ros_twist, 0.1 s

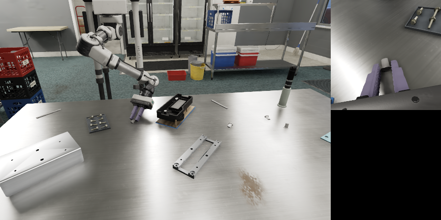R 759 121 15, 68 -45 -58, -54 -84 0, 22. Base. Camera 1630 177 520, -88 10 -47, 12 99 -1

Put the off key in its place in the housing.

twist: {linear: {x: -0.002, y: 0.014, z: 0.051}, angular: {x: 0.12, y: 0.02, z: -0.09}}
gripper: {position: 0.020}
cmd_vel: {linear: {x: 0.000, y: 0.000}, angular: {z: 0.00}}
